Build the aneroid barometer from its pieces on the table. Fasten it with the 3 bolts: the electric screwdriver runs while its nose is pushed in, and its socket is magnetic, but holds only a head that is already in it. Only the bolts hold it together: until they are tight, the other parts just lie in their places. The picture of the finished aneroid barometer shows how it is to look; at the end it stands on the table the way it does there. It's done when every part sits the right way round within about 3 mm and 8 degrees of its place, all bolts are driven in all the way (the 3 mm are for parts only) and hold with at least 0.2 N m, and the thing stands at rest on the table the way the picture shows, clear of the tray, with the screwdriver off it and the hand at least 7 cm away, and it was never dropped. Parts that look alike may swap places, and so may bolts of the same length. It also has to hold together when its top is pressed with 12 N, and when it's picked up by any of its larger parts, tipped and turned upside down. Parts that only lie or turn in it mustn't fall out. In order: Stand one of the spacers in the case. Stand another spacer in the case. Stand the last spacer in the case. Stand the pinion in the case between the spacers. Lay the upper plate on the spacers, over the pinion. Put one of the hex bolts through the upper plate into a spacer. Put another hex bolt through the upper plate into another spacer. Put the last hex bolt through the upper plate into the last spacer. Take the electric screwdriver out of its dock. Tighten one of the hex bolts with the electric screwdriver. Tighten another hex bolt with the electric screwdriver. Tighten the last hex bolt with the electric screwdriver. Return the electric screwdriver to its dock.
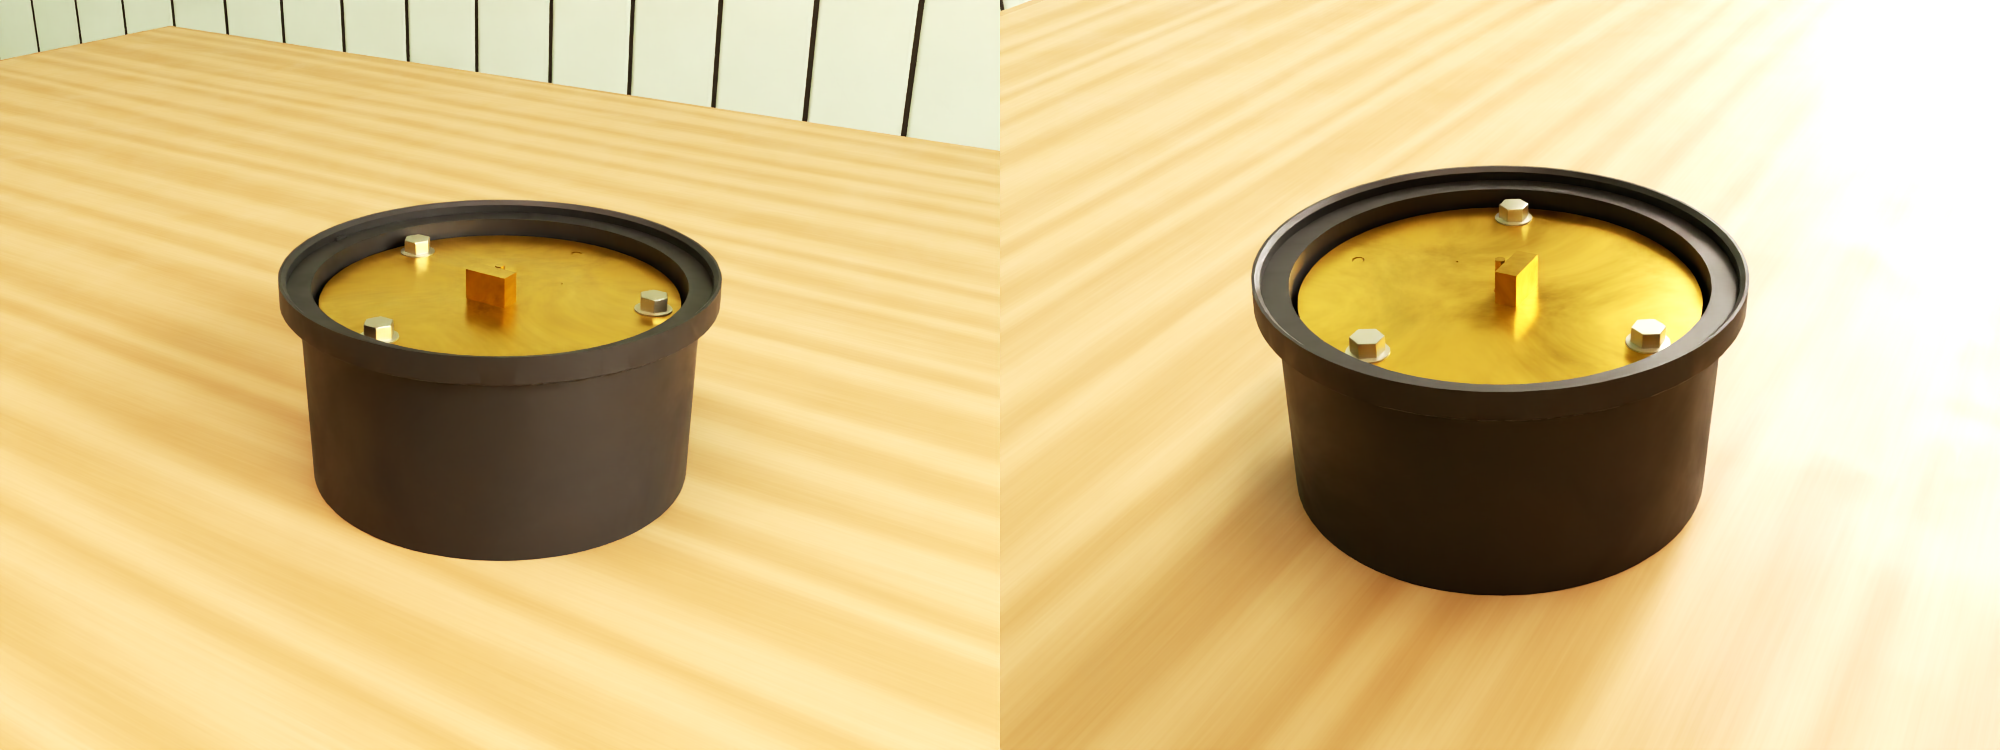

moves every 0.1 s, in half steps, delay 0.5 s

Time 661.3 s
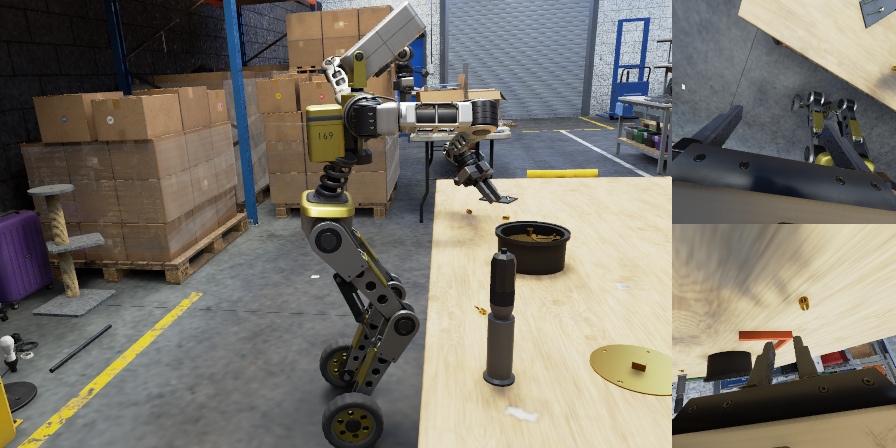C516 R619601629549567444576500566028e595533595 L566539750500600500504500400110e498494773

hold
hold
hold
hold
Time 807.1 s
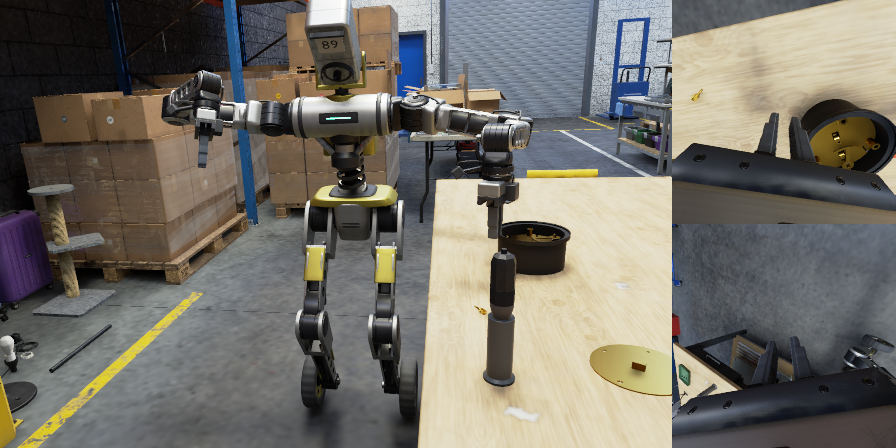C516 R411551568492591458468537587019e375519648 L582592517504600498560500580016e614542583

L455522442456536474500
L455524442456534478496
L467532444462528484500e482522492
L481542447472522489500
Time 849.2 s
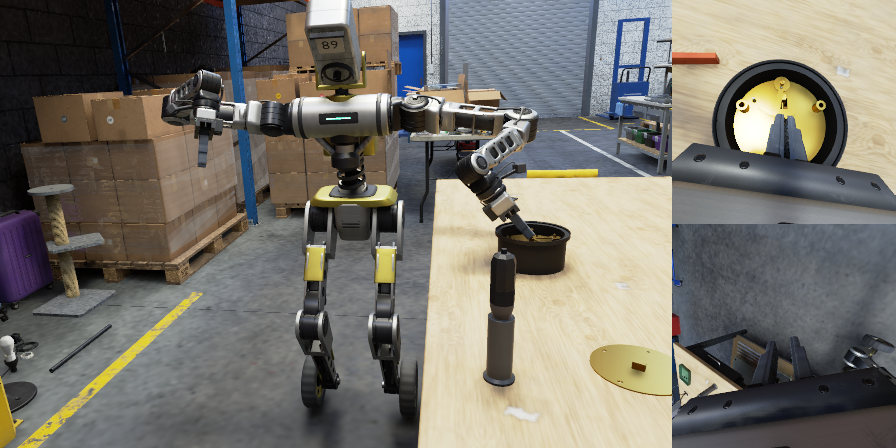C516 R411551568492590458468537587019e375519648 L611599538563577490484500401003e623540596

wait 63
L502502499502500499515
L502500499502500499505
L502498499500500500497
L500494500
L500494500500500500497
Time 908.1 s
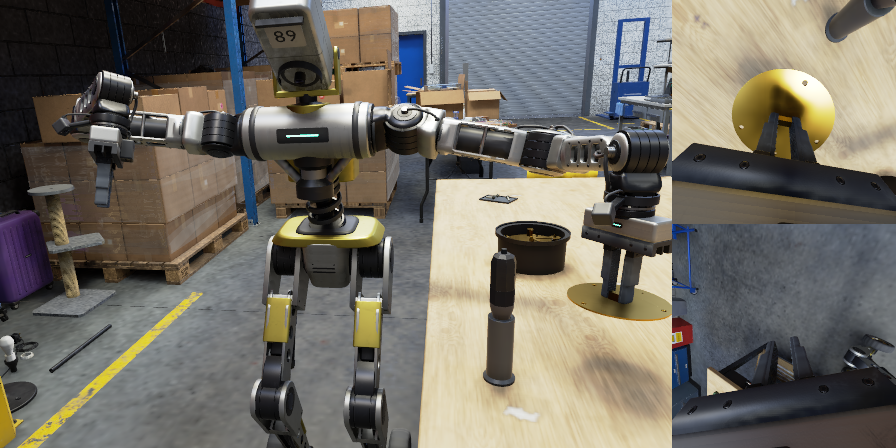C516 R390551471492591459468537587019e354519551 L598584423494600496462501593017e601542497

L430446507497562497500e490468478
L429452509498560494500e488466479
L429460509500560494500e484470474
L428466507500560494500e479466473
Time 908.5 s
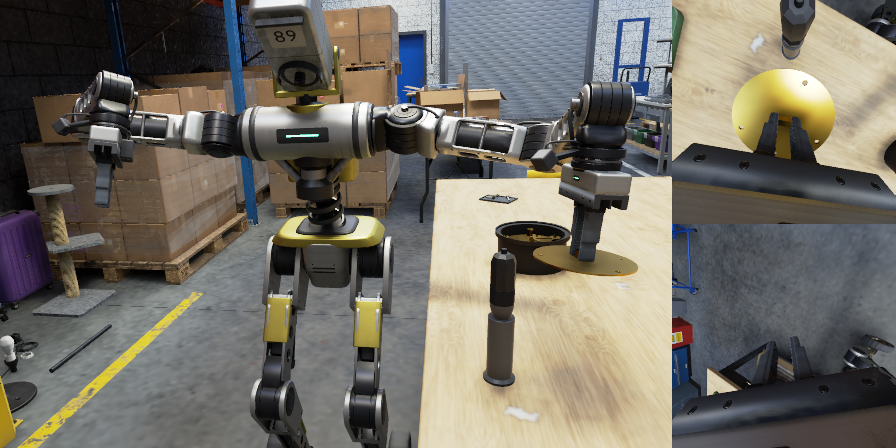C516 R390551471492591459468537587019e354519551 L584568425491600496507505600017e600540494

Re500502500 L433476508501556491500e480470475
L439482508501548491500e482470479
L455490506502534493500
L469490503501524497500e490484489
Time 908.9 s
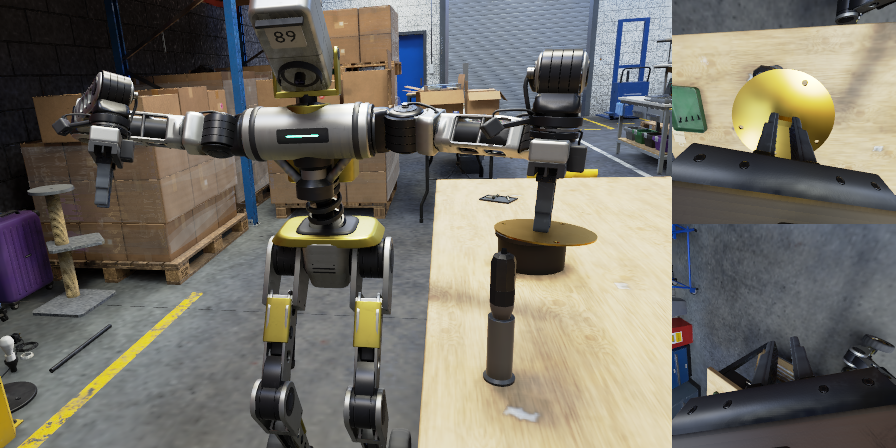C516 R390551471492591458468537587019e354519551 L569557426493600497551506586017e597535489

Re500506500 L486498503
Le500494500
Re501506497
L502494499498500501500e501492504
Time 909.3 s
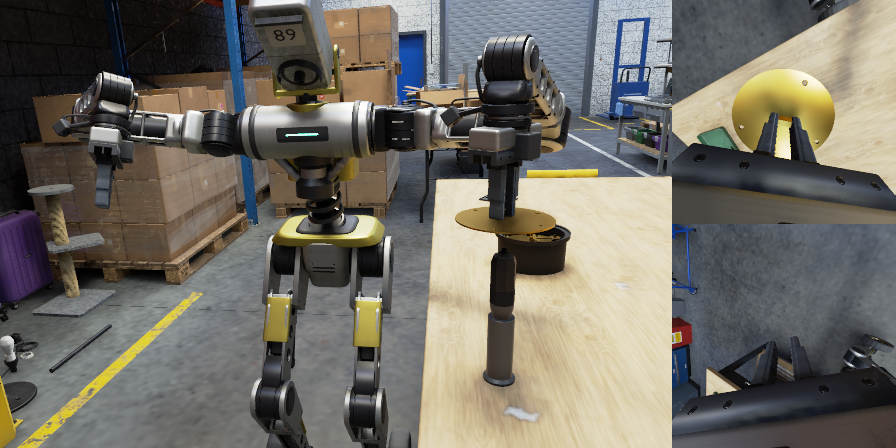C516 R390551471492591459468537587019e354519551 L556553428499600500580501560017e593528484

hold
hold
hold
hold
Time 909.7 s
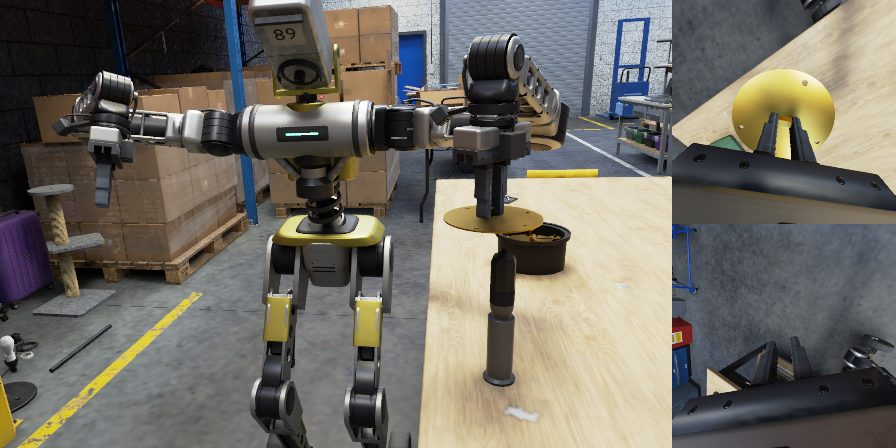C516 R390551471492591459468537587019e354519551 L553552428500600500584500555017e591527482

hold
hold
B494500500
B482500500
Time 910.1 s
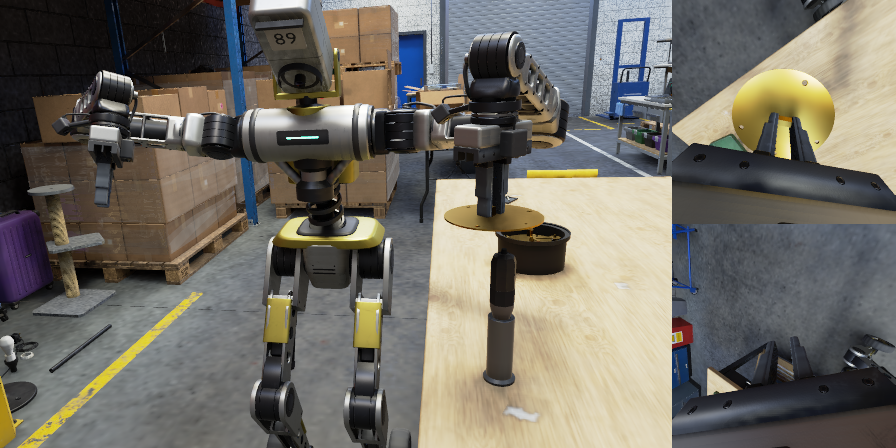C516 R390551471492591458468537587019e354520550 L553552428500600500584500554017e591526483

L499496503 B467500500
B454500500
B445500500
B440500500
B439500500
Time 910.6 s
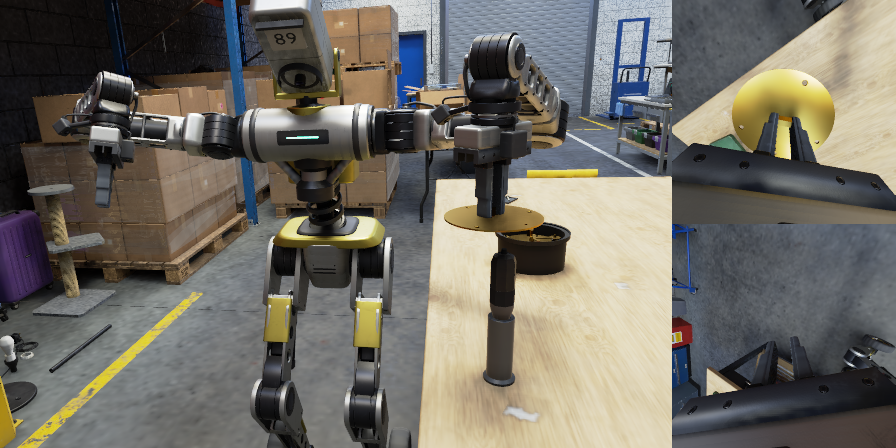C516 R390551472492591459468537587019e354520551 L553553429500600500584500555017e592526483

B442500500
B450500500
B461500500
B475500500
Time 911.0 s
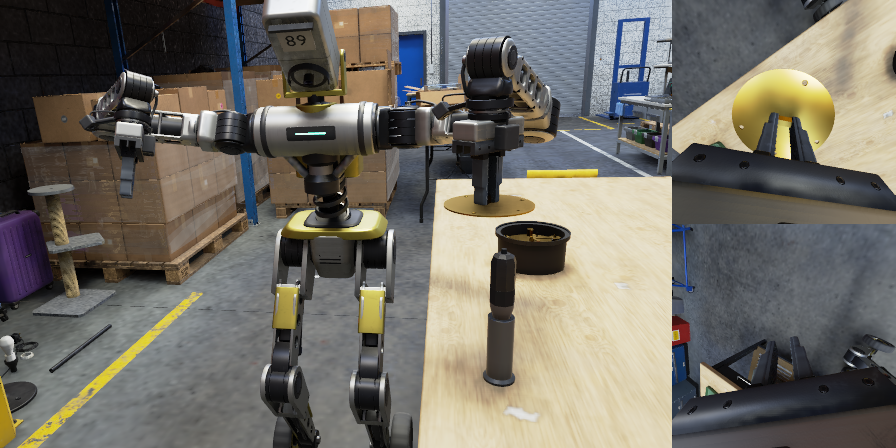C516 R395551492492591459468537587019e358520568 L557553449500600500584500554017e595526500

hold
R500502496 L502500499 B499500505
R507502489500498500500 L510500503502498499500 B502500513
R517500483500494500500 L525498514500494500500 B501500523
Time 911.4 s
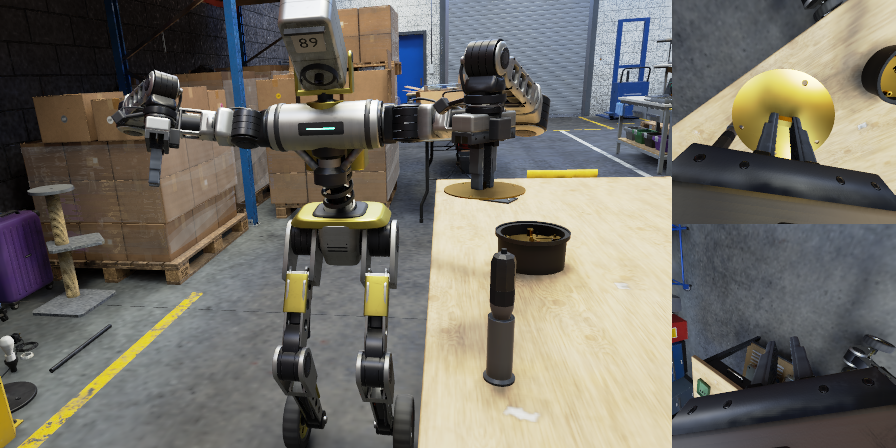C516 R400551515492590458468537587019e363520592 L562552473500600500584501554017e600526524

R524498478500492500500 L535496519498492501500 B500500533
R527500475500492500500 L538498522500492500500 B499500542
R527500475500492500500 L535498525502492499500 B499500550
R528500477500492500500 L531498527500492500500 B499500557
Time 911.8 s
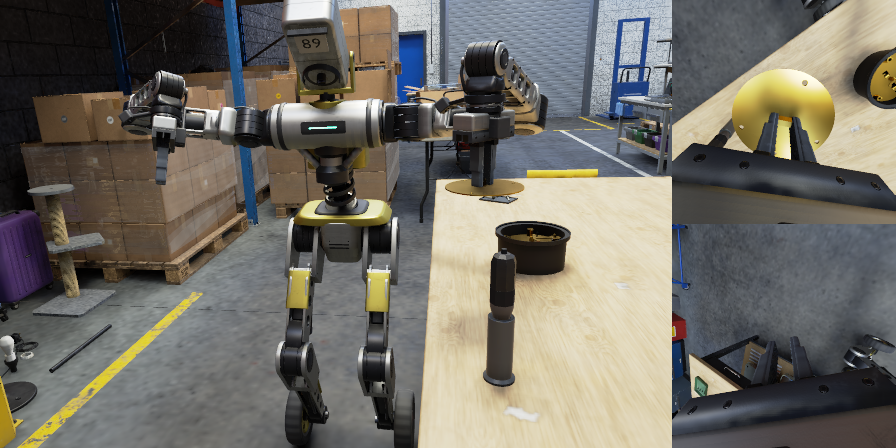C516 R401551518492591458467537587019e365520598 L564553477500600500583500555017e602526531

R529500481500492500500 L528498524500492500500 B500500564
R527500486500492500500 L526498524500494500500 B500500570
R523500487500494500500 L521498522500494500500 B500500575
R520498490500496500500 L517498522500494500500 B500500579
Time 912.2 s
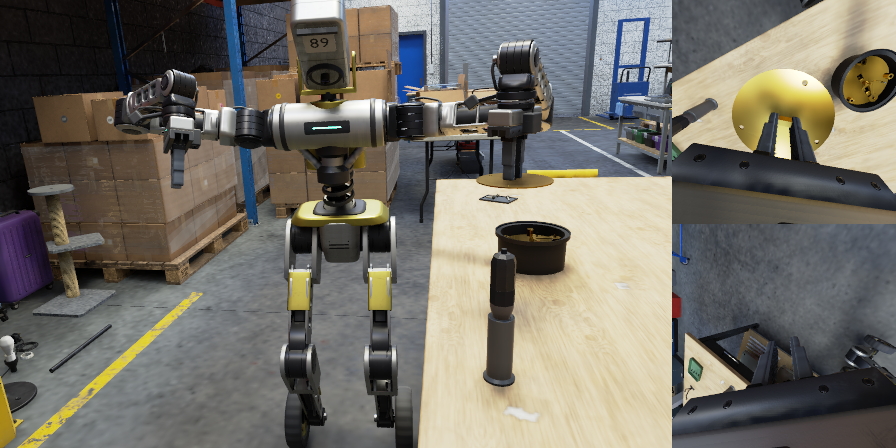C516 R416551504499591458453537580019e367518581 L584552490500600500573500568017e612527546

R519498493498496501500 L513496519 B500500581
R513500495497496499500 L509498514500498500500 B500500583
R508500499 L503498509500498500500 B500500583
B500500582
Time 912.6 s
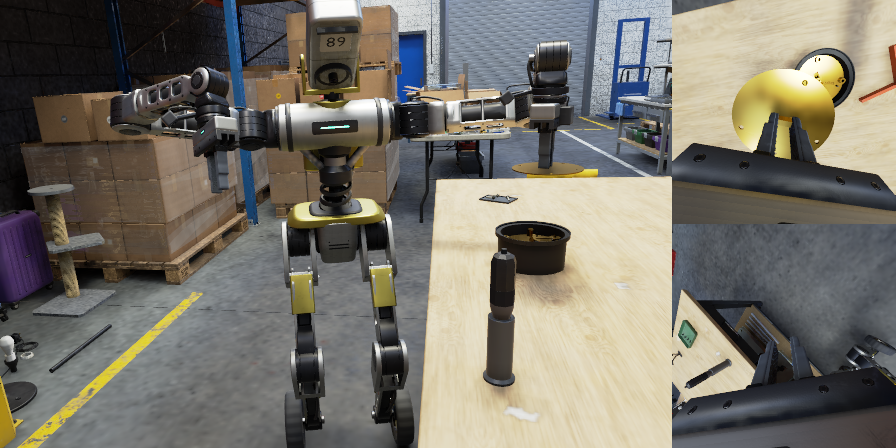C516 R444551488509591459435536566019e377516552 L610553515500600500555500584017e623527575

R500500500 B500500580
R494500500 L498496494 B500500577
R489500500500502500500 L496496489500502500500 B500500572
R485500499500504500500 L496498482500504500500 B500500567
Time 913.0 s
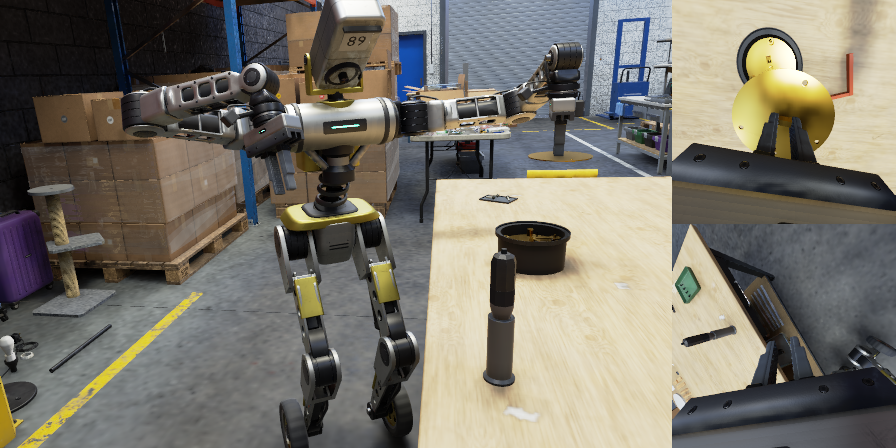C516 R477551478520590462419537546019e396515523 L629553550500600500530500595017e626528611

R480500499500504500500 L496498478501504497500 B500500561
R475500496500504500500 L497498474501506497500 B500500553
R473500495500506500500 L497496469500506500500 B500500545
R469500492500508500500 L498498465500506500500 B500500537
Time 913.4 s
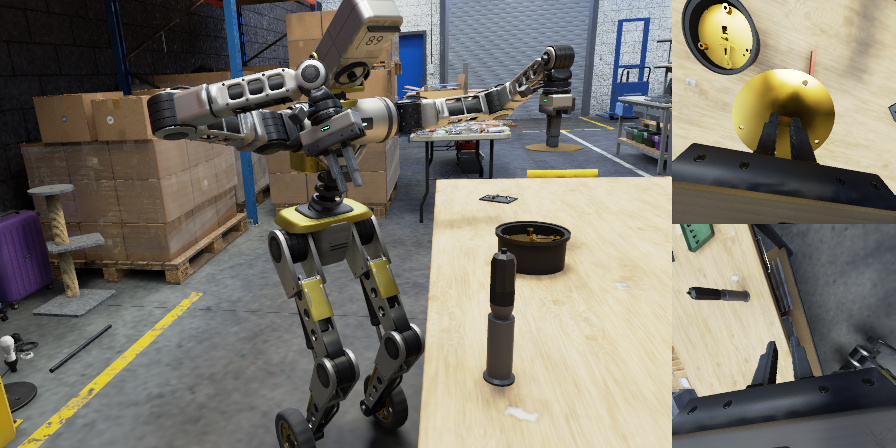C516 R507551478528590468411537526019e418515502 L638552582500600500507500600017e621528642

R467500493500508500500 L499498462500508500500 B500500528
R465500492500508500500 L498498460500508500500 B500500518
R462500490500508500500 L499498456500508500500 B500500508
R462500490500508500500 L499498456500508500500
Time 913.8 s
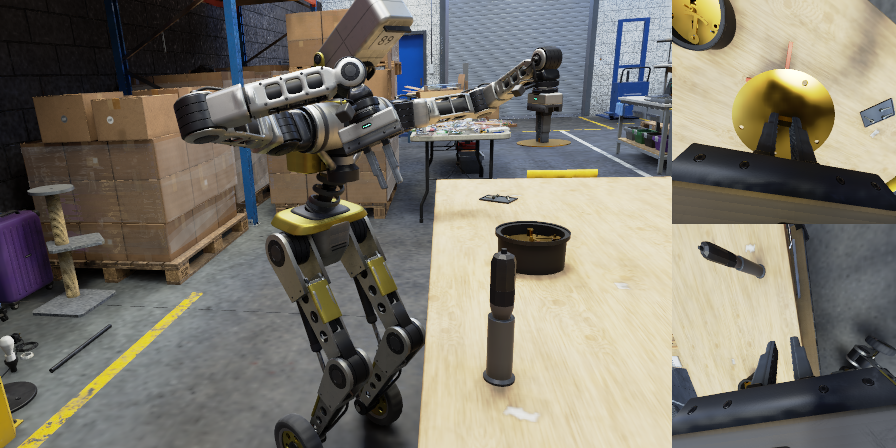C516 R524551480532591472408537514019e434516491 L640552602501600500493500600017e613527661

R467500493500508500500 L499498462500508500500
R479500495 L500496477
R491500499
R496500501 L499498498
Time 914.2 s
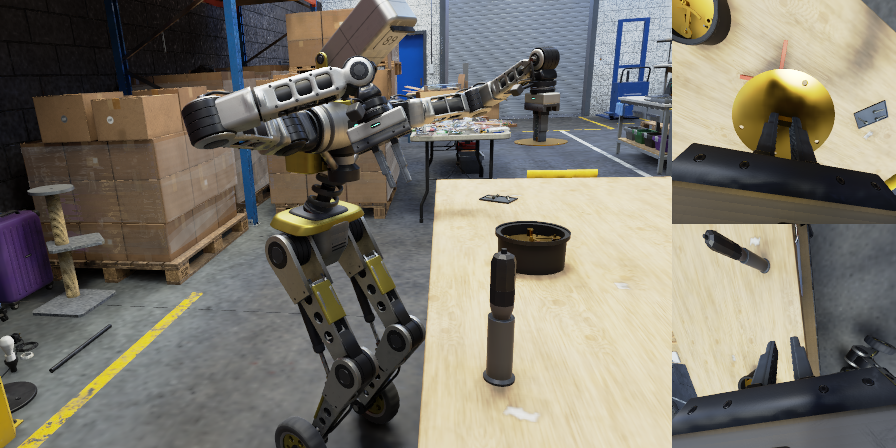C516 R526551481533590473408537512019e439518487 L640552605500600500491500600017e611527665

R498500501 L499498498
R497500499 L499498498500502500500
hold
hold
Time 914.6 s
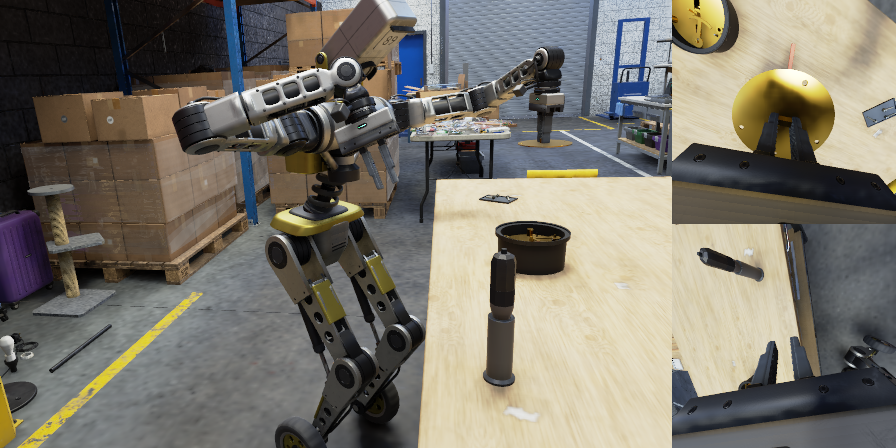C516 R521551479532590471409537516019e434521489 L640552598500600500496500600017e613526658

hold
hold
hold
hold
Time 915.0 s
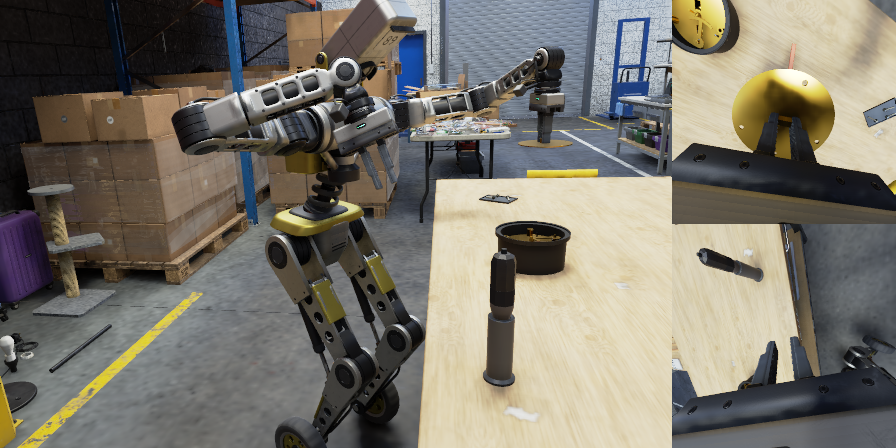C516 R520551479532590471408537516019e434521489 L640552598500600500496500600017e613526658

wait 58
L497500491
L491506476e502490489
L483512455e505482479
Re500500500 L477518438e506482466
L469524422
L467526412
L465524404
L463528407500498500500
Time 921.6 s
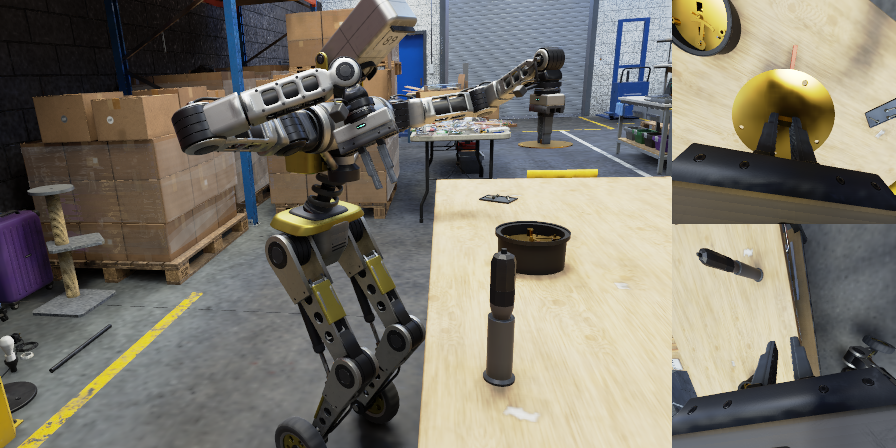C516 R520551480531591471408537516019e434521489 L639553595500600500496500600017e613526657

L463528407
L463528407
L465528406
L465528406
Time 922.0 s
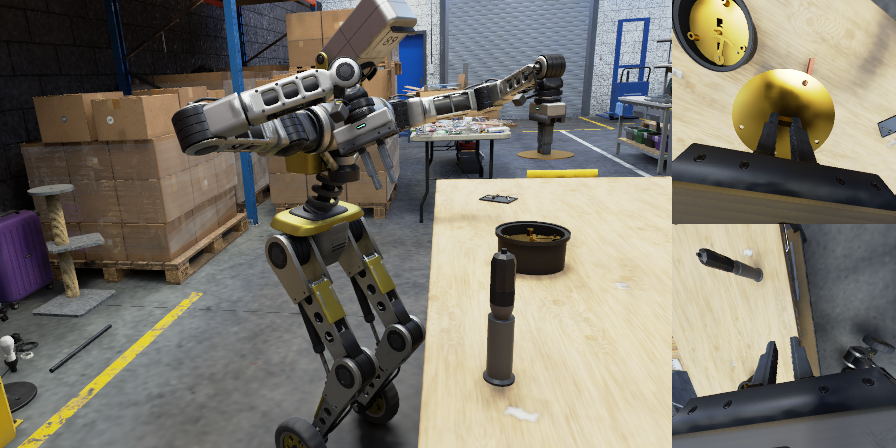C516 R520551479531591471408537516019e434521489 L634558580500600500496500600017e615524646

L465528404
L465528404
L465532406499498498500
L465534411
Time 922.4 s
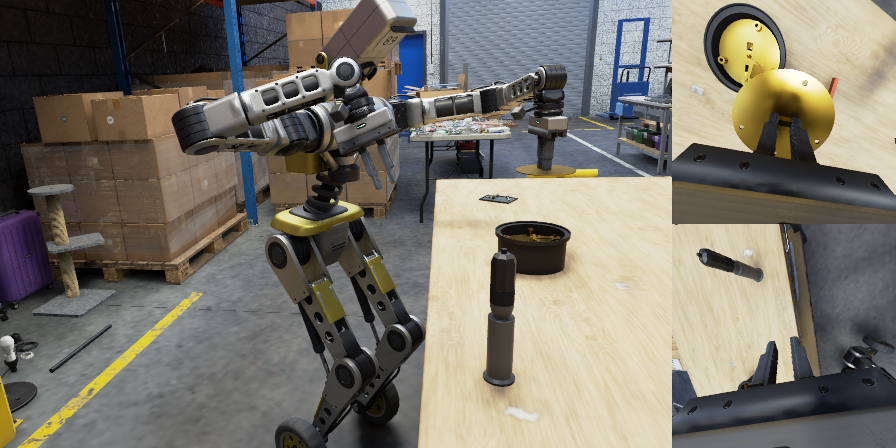C516 R520551479531590471408537516019e434521489 L626565560500600501495499600017e616525629

L471542428
L482552451
L493552475
L499538492
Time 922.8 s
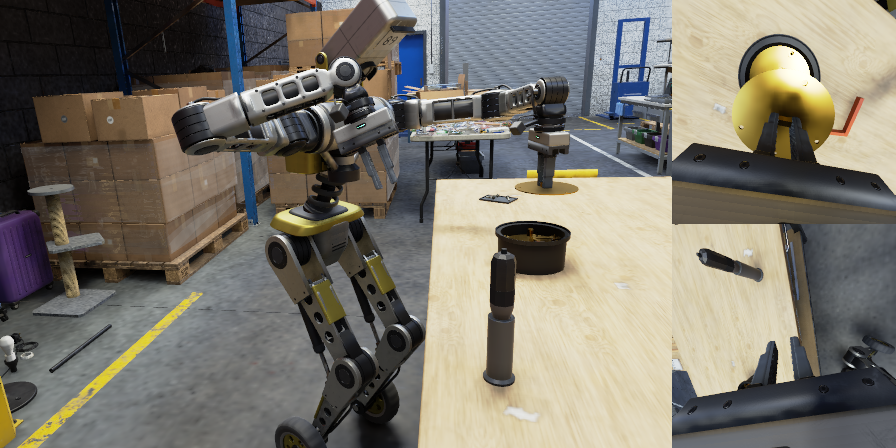C516 R520551480531590471408537516019e434521489 L618571539499600501495499600017e611527610

L500520500
hold
L500500500
hold
